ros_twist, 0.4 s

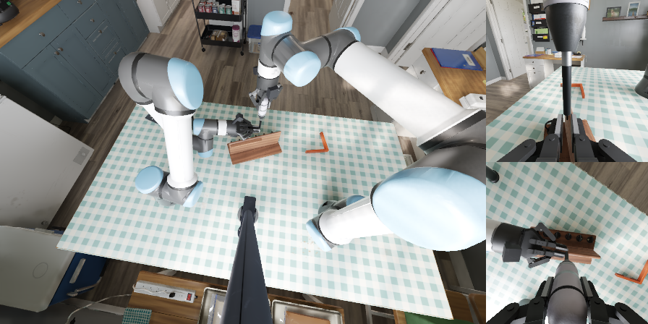R 408 -2 334, 1 1 -100, 52 -85 0, 35. L 402 23 166, 25 -94 -23, -97 -26 -1, 10. Camera -100 9 842, 42 6 -91, 15 -99 0

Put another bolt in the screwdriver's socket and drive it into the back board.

right_twist: {linear: {x: 0.000, y: 0.000, z: 0.000}, angular: {x: 0.00, y: 0.00, z: 0.00}}
right_gripper: {position: 0.026}
left_twist: {linear: {x: -0.004, y: 0.007, z: 0.000}, angular: {x: 0.00, y: 0.00, z: 0.00}}
left_gripper: {position: 0.010}
